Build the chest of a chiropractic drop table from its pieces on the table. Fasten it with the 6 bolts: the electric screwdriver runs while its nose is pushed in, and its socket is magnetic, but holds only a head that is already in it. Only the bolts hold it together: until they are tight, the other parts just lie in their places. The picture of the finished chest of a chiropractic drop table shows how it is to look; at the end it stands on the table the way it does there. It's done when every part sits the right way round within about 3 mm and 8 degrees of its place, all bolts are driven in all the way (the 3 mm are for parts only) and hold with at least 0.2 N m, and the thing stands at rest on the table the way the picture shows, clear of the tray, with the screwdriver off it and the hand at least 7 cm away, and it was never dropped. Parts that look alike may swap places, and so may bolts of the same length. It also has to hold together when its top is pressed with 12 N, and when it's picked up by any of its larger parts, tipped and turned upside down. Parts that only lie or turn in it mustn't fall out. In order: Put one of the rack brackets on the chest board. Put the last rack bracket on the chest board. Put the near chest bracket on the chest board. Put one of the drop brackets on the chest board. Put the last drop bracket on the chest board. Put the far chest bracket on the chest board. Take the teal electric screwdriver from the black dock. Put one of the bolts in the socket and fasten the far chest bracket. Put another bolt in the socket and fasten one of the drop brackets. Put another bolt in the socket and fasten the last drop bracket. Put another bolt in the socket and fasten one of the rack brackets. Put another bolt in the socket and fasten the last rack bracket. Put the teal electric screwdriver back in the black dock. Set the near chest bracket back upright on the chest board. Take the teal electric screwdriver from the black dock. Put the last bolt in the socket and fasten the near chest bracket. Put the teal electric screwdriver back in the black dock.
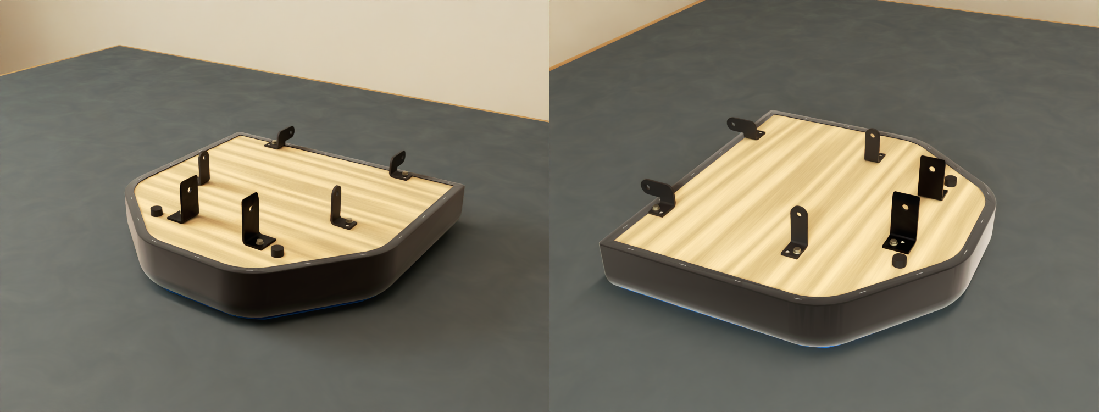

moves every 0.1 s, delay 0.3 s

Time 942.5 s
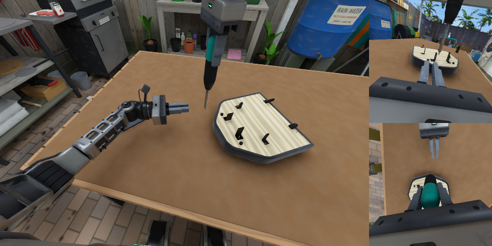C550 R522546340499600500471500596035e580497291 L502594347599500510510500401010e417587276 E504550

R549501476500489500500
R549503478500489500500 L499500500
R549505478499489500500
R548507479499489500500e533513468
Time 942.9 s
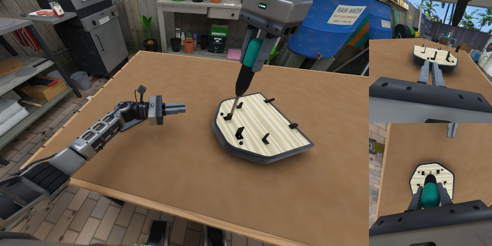C550 R544545330499600500455500589035e600499280 L499594347600500510510501400010e416587275 E504550

R540514482500491499500
R529520486500493499500
R516523491499496500500
R507520496499498500500
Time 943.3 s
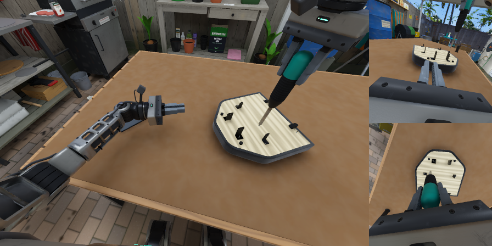C550 R565549321499600500441499581035e614506266 L499594347600500510510501401010e416587275 E504550

R502515498
R501509499
R500505499
R500503499
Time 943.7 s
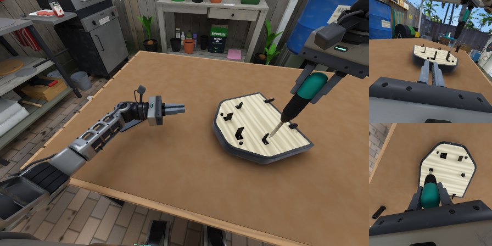C550 R571558317499600499436500577035e618510263 L499595347600500510510501400010e416587275 E504550

hold
hold
hold
hold
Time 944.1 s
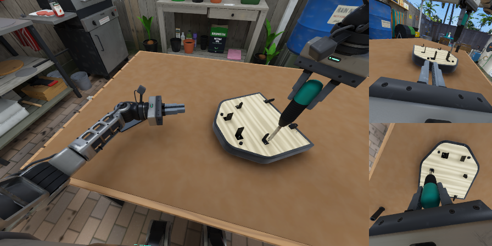C550 R571561317499600499436500577035e618512263 L499595347600500510510501401010e416587275 E504550

hold
hold
hold
hold
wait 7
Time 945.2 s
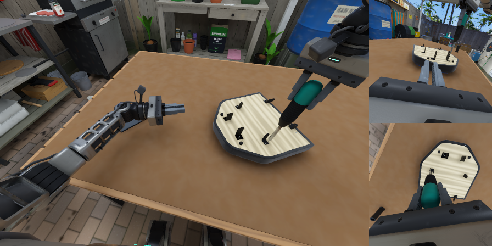C550 R571561317499600499436500577035e618512263 L499595347600500510510501401010e416587275 E504550

hold
hold
hold
hold
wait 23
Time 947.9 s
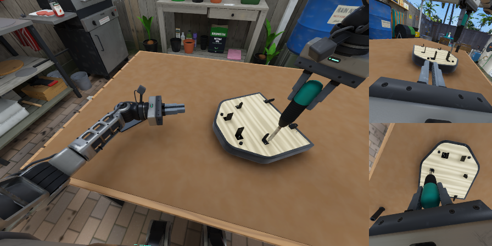C550 R571561317499600499436500577035e618512263 L499595347600500510510501401010e416587275 E504550

hold
hold
hold
hold
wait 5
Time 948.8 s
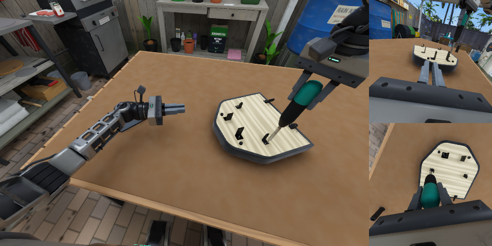C550 R571561317499600499436500577035e618512263 L499595347600500510510501401010e416587275 E504550

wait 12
R500499501
R500500501
R500502501
R499503500
R499503500
R500503500
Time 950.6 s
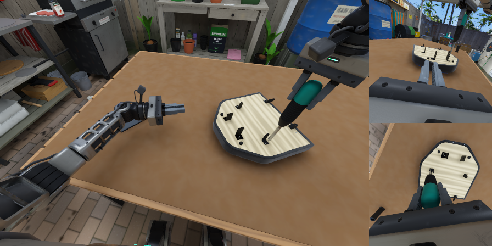C550 R571562317499600499436500577035e618512263 L499595347600500510510501401010e416587275 E504550

R500503500
R500502499
R499501500
hold
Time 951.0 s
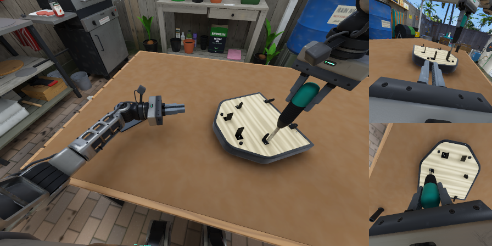C550 R571563317500600499436500577035e618512263 L499595347600500510510501401010e416587275 E504550

R500499500
hold
hold
hold
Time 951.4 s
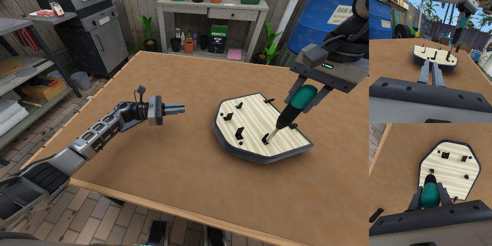C550 R571565317499600499436500577035e618513263 L499595347600500510510501401010e416587275 E504550

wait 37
R500500500
R500502500
R499504500
R499506500
R500507500
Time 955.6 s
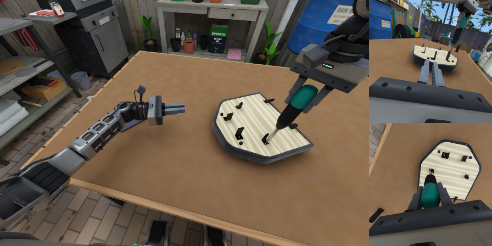C550 R571565317499600499436500577035e618513263 L499595347600500510510501401010e416587275 E504550

R500507500
hold
hold
hold
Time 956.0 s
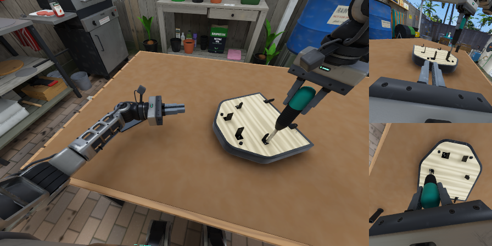C550 R571566318500600499436501577035e618513264 L499595347600500510510501401010e416587276 E504550

hold
hold
R501505500
hold
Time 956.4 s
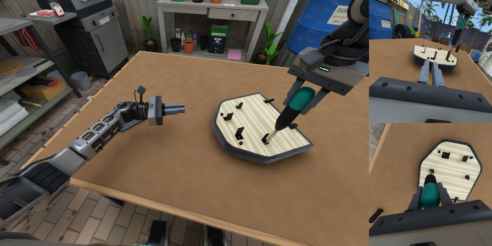C550 R571566318500600499437501577035e618513264 L499595347600500510510501401010e416587276 E504550

R500506500
hold
hold
hold
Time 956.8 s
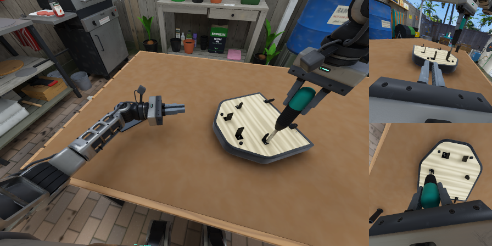C550 R571566318500600499436501577035e618514264 L499594347600500510510501400010e416587276 E504550

hold
hold
hold
R500506500
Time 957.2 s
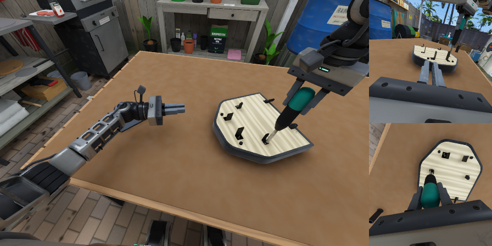C550 R571566318500600499436501577035e618513264 L499594347600500510510501401010e416587276 E504550

hold
hold
hold
hold
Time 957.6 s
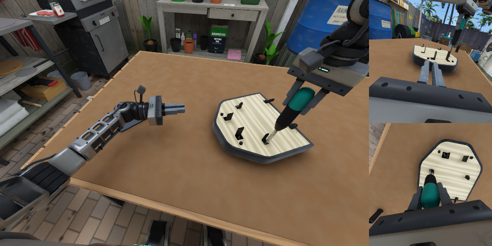C550 R571566318500600499436501577035e618514264 L499594347600500510510501401010e416587276 E504550

hold
R501505500
hold
hold
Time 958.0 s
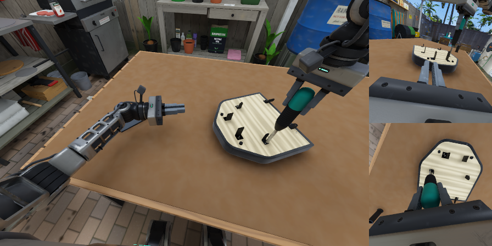C550 R571567318500600499436501577035e618514264 L499594347600500510510501401010e416587276 E504550

R500505500
hold
R500505500
hold
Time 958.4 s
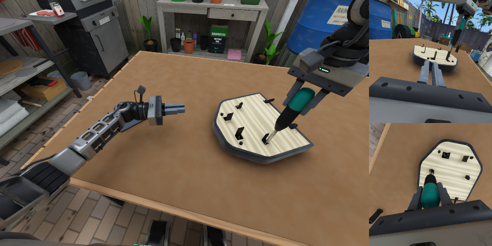C550 R571567318500600499436501577035e619514264 L499594347600500510510501401010e416587276 E504550

R500505500
hold
hold
R500505500
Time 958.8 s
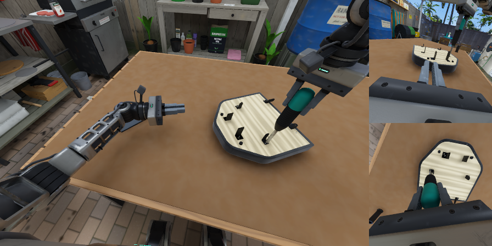C550 R571567318500600499436501577035e619514264 L499594347600500510510501401010e416587276 E504550

hold
hold
hold
hold
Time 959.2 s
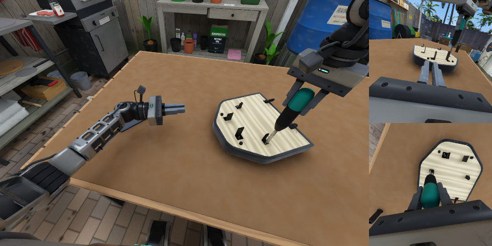C550 R571567318500600499436501577035e619514264 L499594347600500510510501401010e416587276 E504550

hold
hold
hold
hold
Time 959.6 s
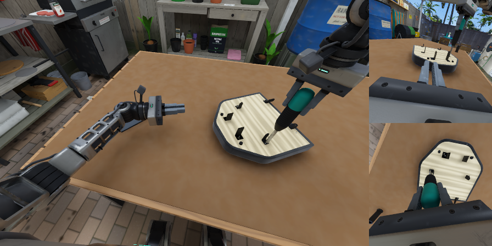C550 R571567318500600499436501577035e619514264 L499594347600500510510501401010e416587276 E504550

hold
hold
hold
hold
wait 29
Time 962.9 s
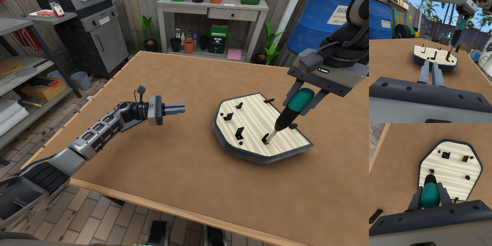C550 R571567318500600499436501577035e619514264 L499594347600500510510501401010e416587276 E504550

hold
hold
hold
hold
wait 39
